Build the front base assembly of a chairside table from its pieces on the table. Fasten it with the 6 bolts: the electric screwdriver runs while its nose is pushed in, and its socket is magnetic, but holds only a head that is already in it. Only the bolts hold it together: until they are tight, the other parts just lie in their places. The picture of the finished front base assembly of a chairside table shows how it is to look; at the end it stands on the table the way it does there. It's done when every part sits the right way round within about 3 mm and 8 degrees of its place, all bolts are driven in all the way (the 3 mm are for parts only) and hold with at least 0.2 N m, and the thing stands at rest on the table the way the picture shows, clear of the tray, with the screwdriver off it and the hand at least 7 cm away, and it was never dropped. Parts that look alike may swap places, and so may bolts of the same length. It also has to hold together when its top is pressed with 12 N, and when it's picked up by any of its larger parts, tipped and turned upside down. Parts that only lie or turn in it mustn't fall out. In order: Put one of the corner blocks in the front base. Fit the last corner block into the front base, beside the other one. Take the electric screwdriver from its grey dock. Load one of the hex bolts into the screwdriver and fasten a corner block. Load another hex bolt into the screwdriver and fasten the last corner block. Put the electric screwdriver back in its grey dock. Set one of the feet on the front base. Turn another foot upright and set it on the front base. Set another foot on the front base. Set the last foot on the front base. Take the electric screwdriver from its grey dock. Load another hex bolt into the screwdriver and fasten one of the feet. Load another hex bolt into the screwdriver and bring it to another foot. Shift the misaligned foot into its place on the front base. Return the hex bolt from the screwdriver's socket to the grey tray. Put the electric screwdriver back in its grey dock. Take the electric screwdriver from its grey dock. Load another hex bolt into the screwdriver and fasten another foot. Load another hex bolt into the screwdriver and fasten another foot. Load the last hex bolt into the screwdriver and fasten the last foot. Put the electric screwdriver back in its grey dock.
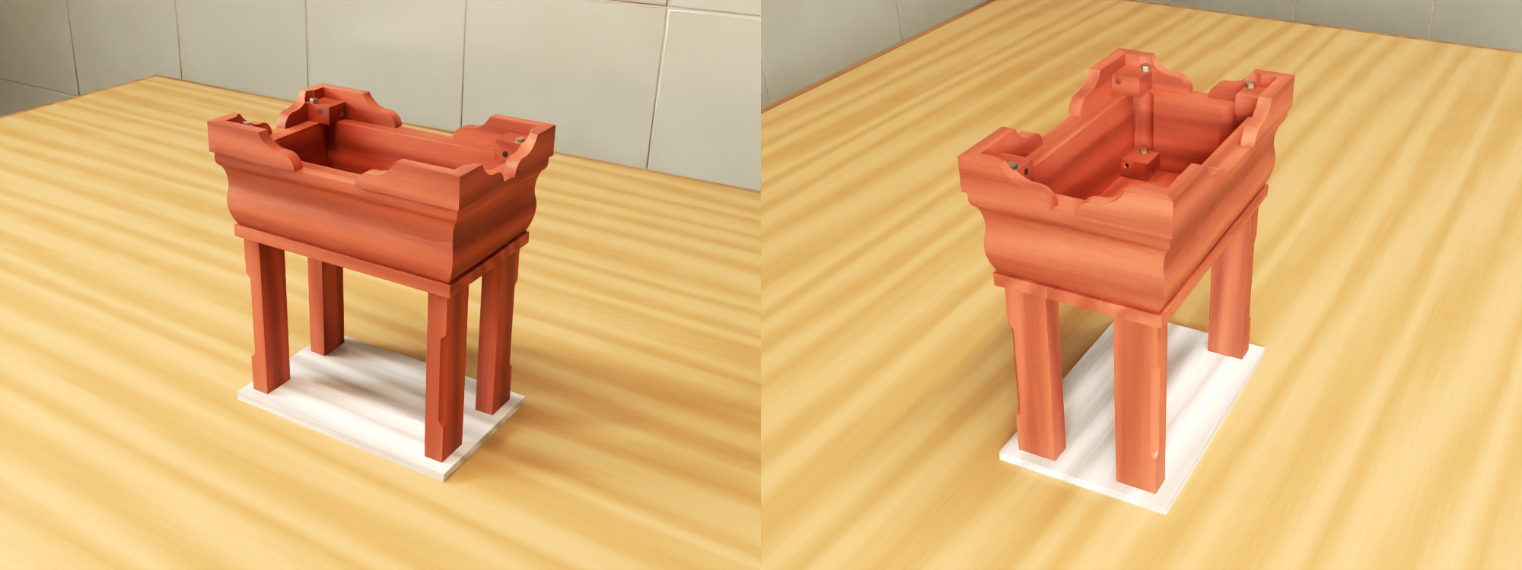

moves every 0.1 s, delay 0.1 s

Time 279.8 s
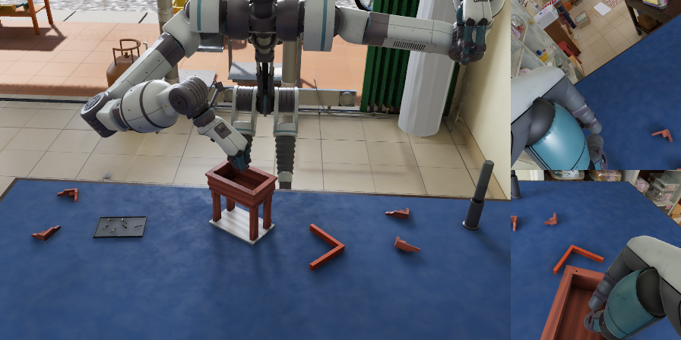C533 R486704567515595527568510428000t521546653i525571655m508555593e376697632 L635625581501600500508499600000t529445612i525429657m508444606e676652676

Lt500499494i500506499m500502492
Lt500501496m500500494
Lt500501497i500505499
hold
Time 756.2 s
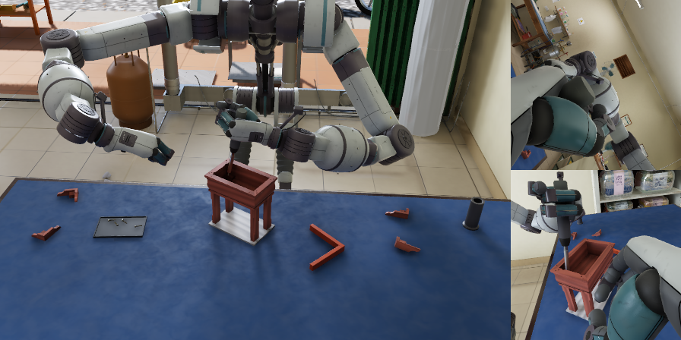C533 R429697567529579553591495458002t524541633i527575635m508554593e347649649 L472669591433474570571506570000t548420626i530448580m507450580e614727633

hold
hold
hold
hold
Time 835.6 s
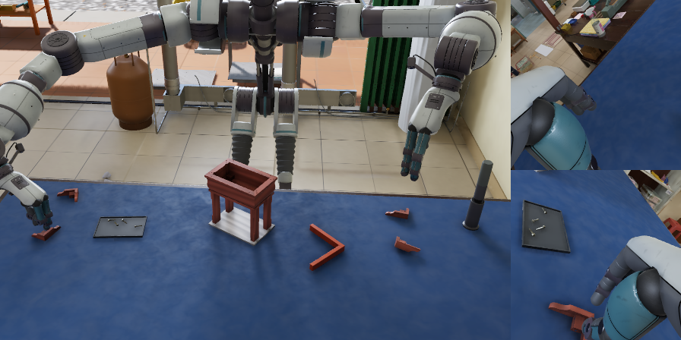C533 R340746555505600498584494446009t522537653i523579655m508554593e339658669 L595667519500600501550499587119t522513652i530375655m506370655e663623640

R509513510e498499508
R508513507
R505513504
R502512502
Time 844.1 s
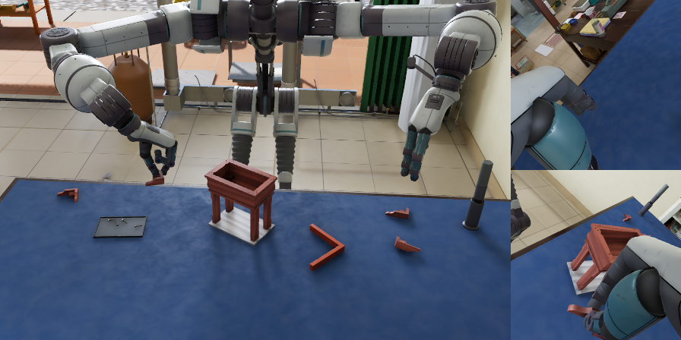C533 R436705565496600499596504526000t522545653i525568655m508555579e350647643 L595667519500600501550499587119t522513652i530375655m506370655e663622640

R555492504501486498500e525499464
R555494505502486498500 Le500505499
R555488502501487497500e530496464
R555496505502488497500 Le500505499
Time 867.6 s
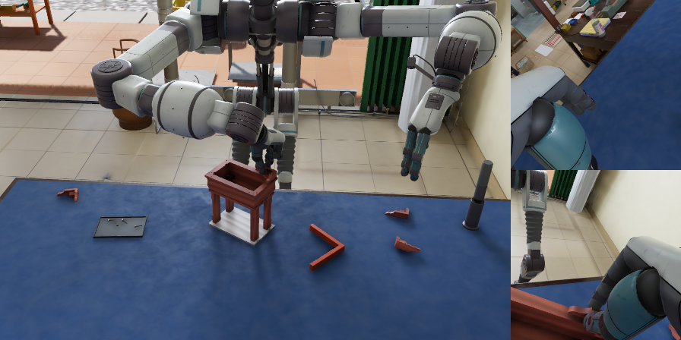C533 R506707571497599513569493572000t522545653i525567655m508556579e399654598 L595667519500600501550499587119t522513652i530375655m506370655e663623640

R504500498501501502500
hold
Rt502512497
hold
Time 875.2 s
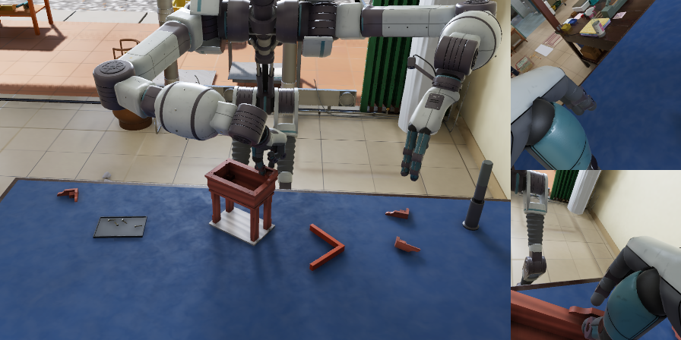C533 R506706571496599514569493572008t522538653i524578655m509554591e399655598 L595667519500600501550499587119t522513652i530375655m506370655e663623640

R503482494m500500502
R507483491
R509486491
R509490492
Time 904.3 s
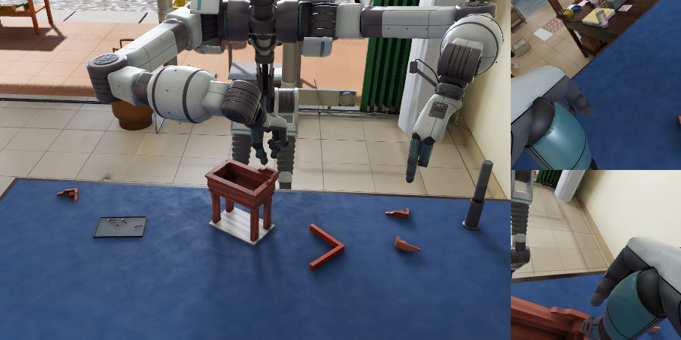C533 R504692565501600502573498568007t522538653i523578655m509555593e394648600 L596674521488598515537490593065t522501653i522386655m509446593e662625638

R452477488495501504500 L506526504522477512500t500489500i500510500e496502492
R450478488494501504500 L506525504522477511500t500489500i500511500
R449477488493501505500 L507523503521476510500t500489500i500511500
R450479489493501506500 L508527504522476508500t500489500i500511500
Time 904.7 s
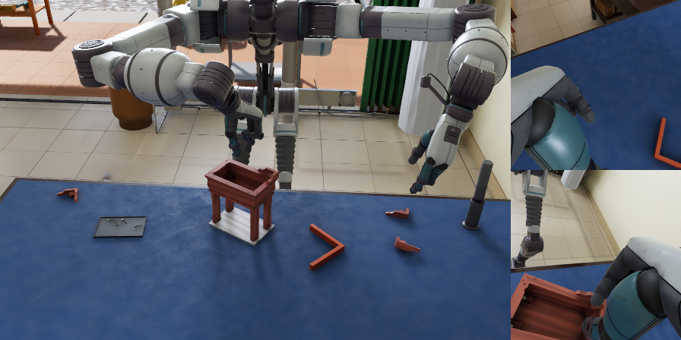C533 R484683560496600494574507567007t522538653i523578655m509555593e382641607 L597685524465586536509464593045t521488653i521399655m509446593e661626635

R451477488493501507500e476481518 L507523503522476507500t500490500i501511500
R451479489492501507500 L505522504523476505500t500491500i501511500e493499489
R450481489492502507500 L505521504523475504500t500491500i501505500
R449479489491502507500 L505518503522475502500t500491500i500505500
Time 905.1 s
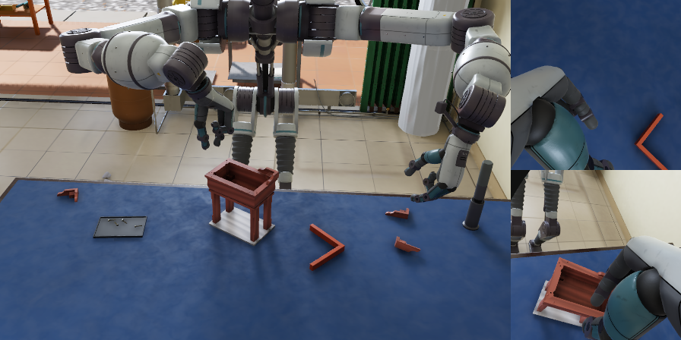C533 R463674554487598482574521564007t522538653i523578655m509555593e373633616 L599692525443569545483437576027t521476653i522411655m509446593e659627631

R449484490492502508500 L506524506523475500500t500500499i500504500
R450480489491501508500 L505520505522475500500t501492498i502514497m500500497e493500490
R451478490491501508500e481487521 L505520505522475498500t502481496i504524494m500501496
R450476491490502507500 L505519506522476497500t502474494i504527492m500501496e492498488
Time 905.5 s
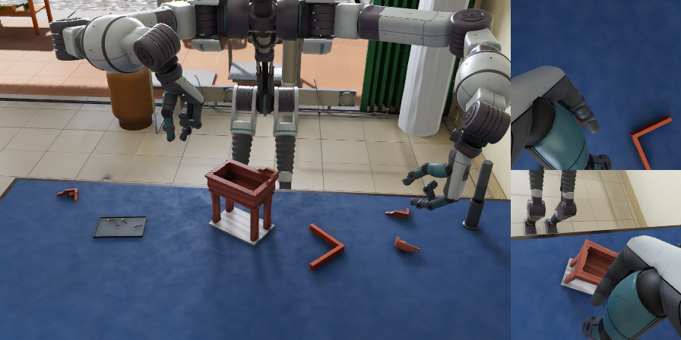C533 R442665550477593471572536559007t522538653i523578655m509555593e364627625 L600699527427555540461418542009t522465652i524426652m509446591e656628628

R451483491491502507500 L505524508523476495500t501481495i502515495m500500496
R451475486490502507500 L504512504522476494500t499513503i497480505m500500503
R452483487491501508500 L504520507523476492500m500500503
R453481486491501508500 L503518506522476492500t499514504
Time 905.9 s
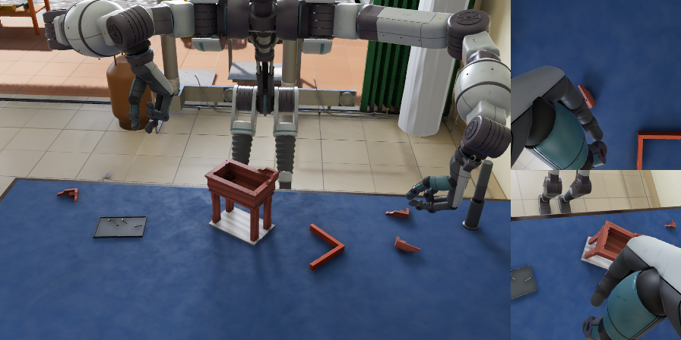C533 R421658545468586460570550551007t522538653i523578655m509555593e358625633 L602708530419550530447415498009t522463652i524421654m509447591e653629623

R453479486491502507500 L503518506522477490500m500499502e491506487
R451480487492502507500e489492517 L503519507522478489500
R449480488493502506500 L502519507522478487500e487504483
R449474487492501506500e491487518 L501513504521478486500
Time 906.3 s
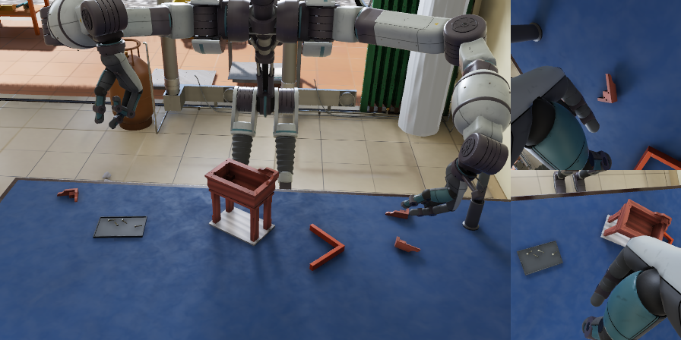C533 R401647539460577451566562543007t522538653i523578655m509555593e354623639 L603715531418555518443431456018t522468653i523415654m509446593e649629618

R450486490494501506500 L501523509522479484500
R454477488493501505500 L501515504521480484500
R460482490495501504500 L501517504521481483500e479509478
R465487492496501503500 L501522505521481482500
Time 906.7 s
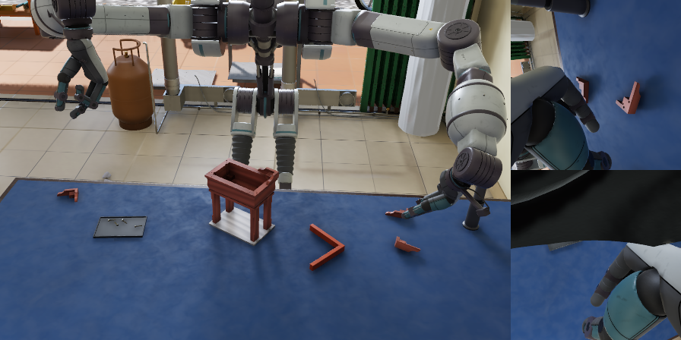C533 R381641536454571446562569538007t522538653i523578655m509555593e351621645 L605724534429569513449462422018t522468653i523415654m509446593e642633610

R473490493497501503500 L500523504520482481500
R479495495498500502500 L501528506521482479500
R487495495 L501527504519484479500
R495497498499500501500 L502529504517486480500
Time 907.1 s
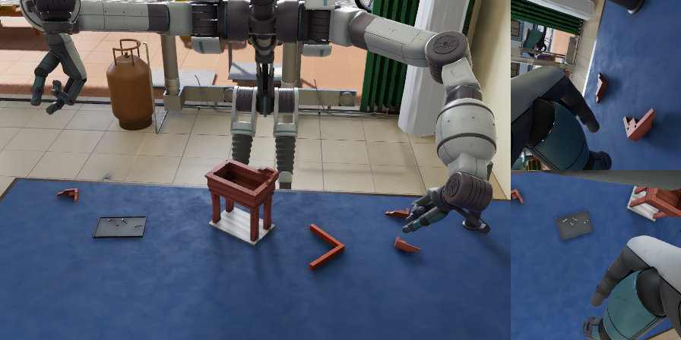C533 R372637533453568444561571535007t522538653i523578655m509555593e350620646 L606734536447583518466499406018t522468653i523415654m509446593e632639601

L502528503512491486500e475518481
L503524501506496493500
L503514500
L501504500
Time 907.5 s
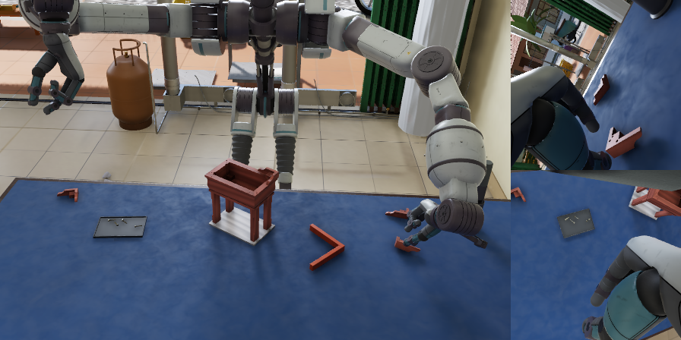C533 R372637533452567444560572535007t522538653i523578655m509555593e350621646 L607744537456587524475514404018t522468653i523415654m509446593e624646595

hold
hold
hold
hold
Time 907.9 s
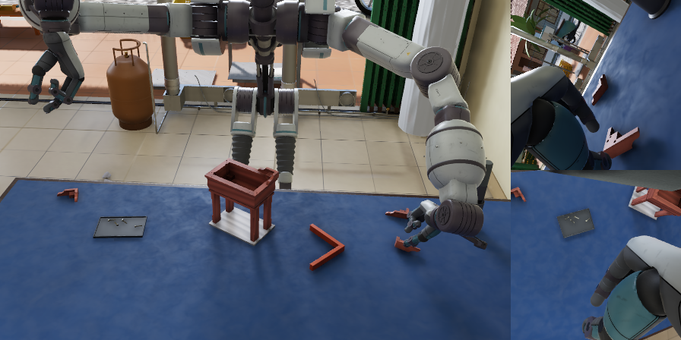C533 R372637533452567444560572535007t522538653i523578655m509555593e350621646 L607744537456587523475513404018t522468653i523415654m509446593e624646595

hold
hold
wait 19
L502503498500499500500
L505509496
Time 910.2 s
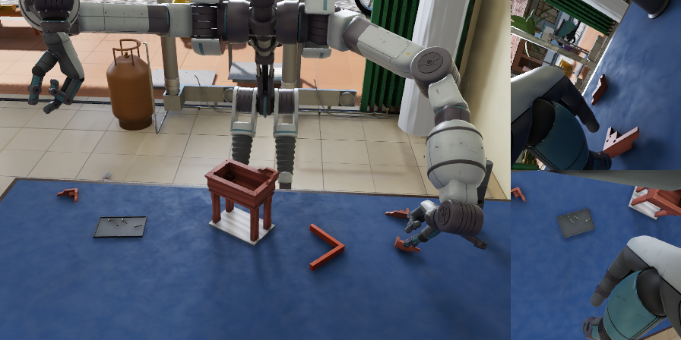C533 R372637533452567444560572535007t522538653i523578655m509555593e350621646 L607744537456587523475513404018t522468653i523415654m509446593e624646595

L507515495
L506517496
L503516497
L500514499500500500500
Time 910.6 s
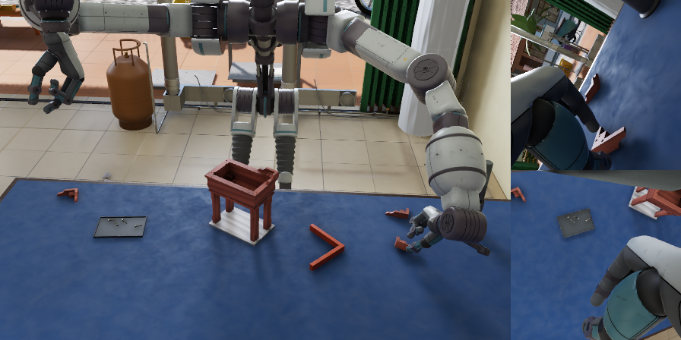C533 R372637533452567444560572535007t522538653i523578655m509555593e350621646 L610750536456587523476513404018t522468653i523415654m509446593e621652593

L498511500
L499507501
L499503500
hold
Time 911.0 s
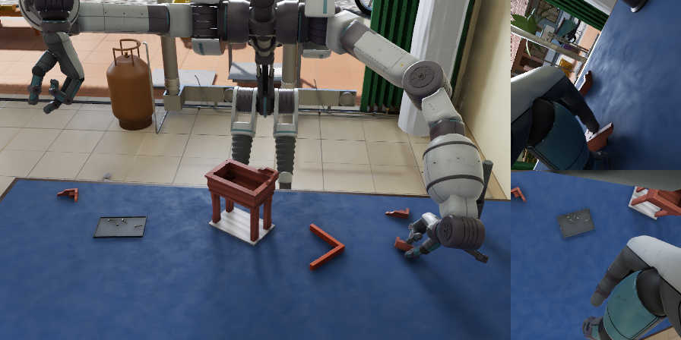C533 R372637533452567444560572535007t522538653i523578655m509555593e350621646 L609753536456587523476514404018t522468653i523415654m509446593e619655593

Lt500497500
Lt500494500i500504501
hold
Lt500495500i501505500
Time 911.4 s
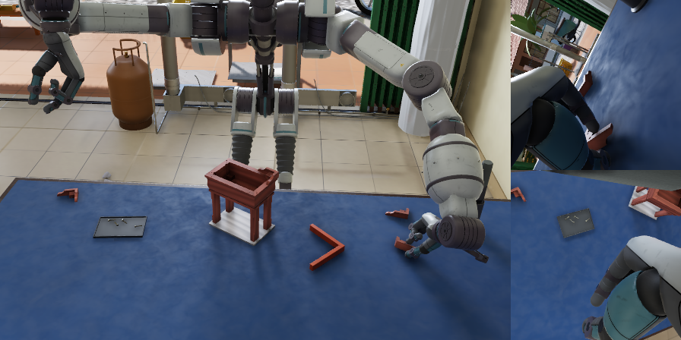C533 R372637533452567444560572535007t522538653i523578655m509555593e350621646 L610753536456587524476514404013t522464653i523416656m509446593e619655593

Lt500495500i501508499
Li501509499
Lt500496500
Lt499496500i501509499
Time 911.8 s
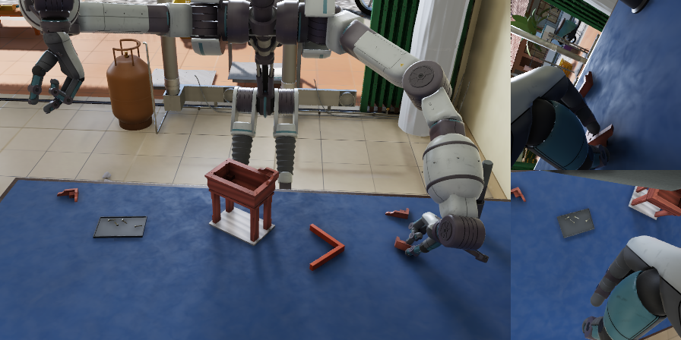C533 R372637533452567444560572535007t522538653i523578655m509555593e350621646 L610753536456587524476514404007t522459653i523418656m509446593e619655593

Lt499496500i501510499
Lt500495500i502510499
Lt500495500i502512499
Lt500495500i502513499
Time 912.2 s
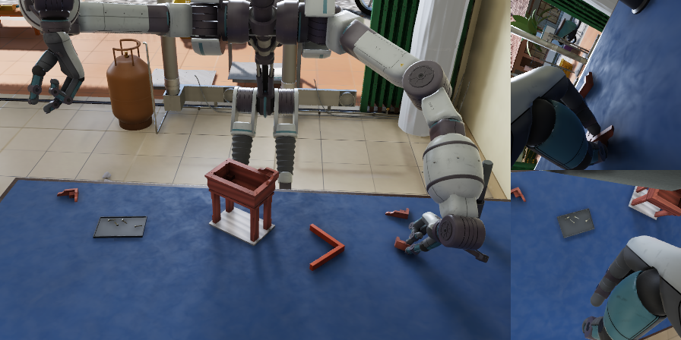C533 R372637533452567444560572535007t522538653i523578655m509555593e350621646 L610753536456586524476514404000t522453654i523420657m509446593e619655593

Lt500495500i502514498
Lt500498499i502513497
Lt501493498i503518496m500500498
Li502517496m500501496
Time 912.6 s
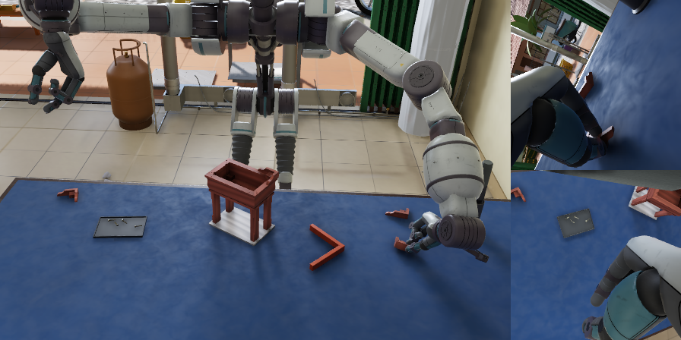C533 R372637533452567444560572535007t522538653i523578655m509555593e350621646 L609753536456587524475514404000t521452654i524428656m509445593e619655593

L500500500t501489497
L500492500t502488496m500500496e501493501
L500485500t503486496i502511497m500500496
L500481500i502512496m500500496
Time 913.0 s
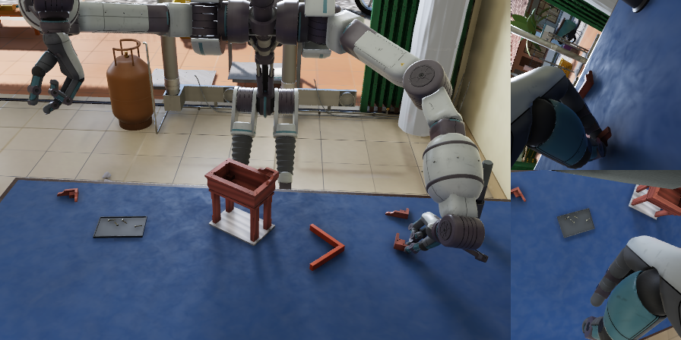C533 R372636533452567444560572535007t522538653i523578655m509555593e350620646 L609750535456587523476513404000t520451654i524429657m509446587e620652593

L501485502t503486495i502514495m500500496
L501489500i502515495m500500496
Lm500500496
Lm500500497
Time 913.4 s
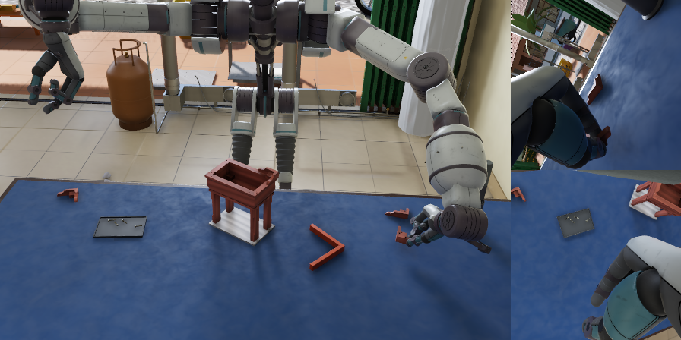C533 R372637533452567444560572535007t522538653i523578655m509555593e350620646 L609746536456587523476513404000t521451653i524429656m509446582e622649594

Lm500499497
hold
Lm500498498
Lt504486496m500499499
hold
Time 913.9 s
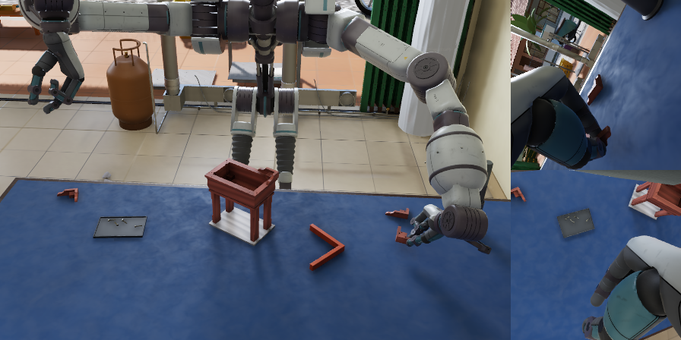C533 R372637533452567444560572535007t522538653i523578655m509555593e350620646 L609746536456587523476513404000t521451653i524429656m509444579e622649594

hold
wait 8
Lt504486495
hold
hold
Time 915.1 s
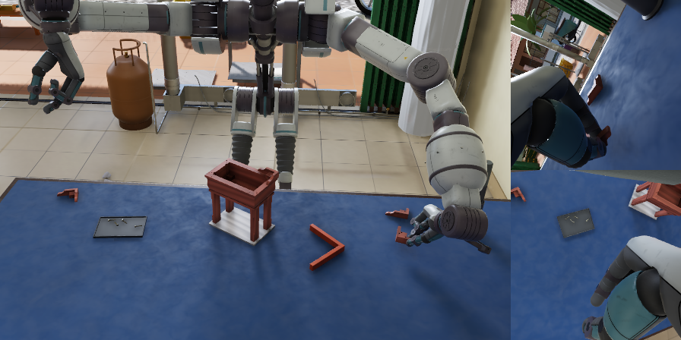C533 R372637533452567444560572535007t522538653i523578655m509555593e350620646 L609746536456587523476513404000t521451653i524429656m509444579e622649594

Li502514496
hold
hold
hold
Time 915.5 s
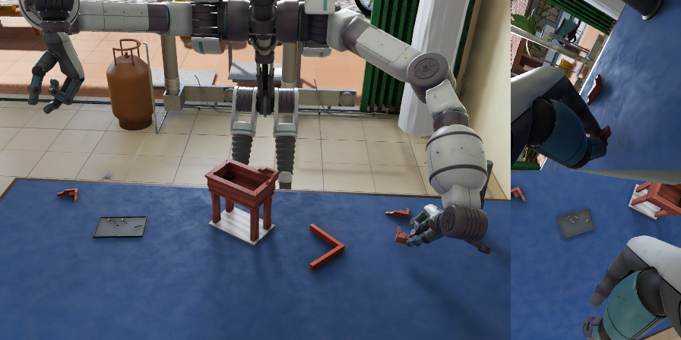C533 R372637533452567444560572535007t522538653i523578655m509555593e350620646 L609746536456587523476513404000t521450653i524429657m509444579e622649594

hold
Lt504486495
hold
hold
hold
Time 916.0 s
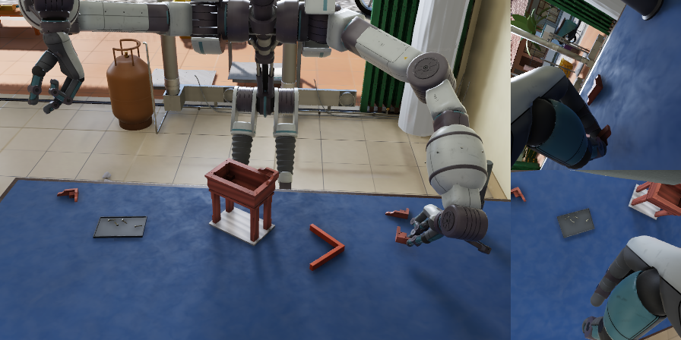C533 R372637533452567444560572535007t522538653i523578655m509555593e350620646 L609746536456587523476513404000t521450653i524429657m509444579e622649594

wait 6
Lt505486496
hold
hold
hold
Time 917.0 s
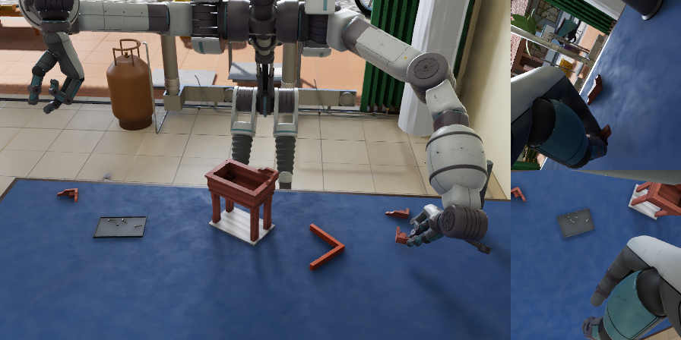C533 R372637533452567444560572535007t522538653i523578655m509555593e350620646 L609746536456587523476513404000t522451654i524429657m509444579e622649594

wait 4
Lt504485495
hold
L499498500500500501500
L499487499499501504500
L498476499498503508500e509485505
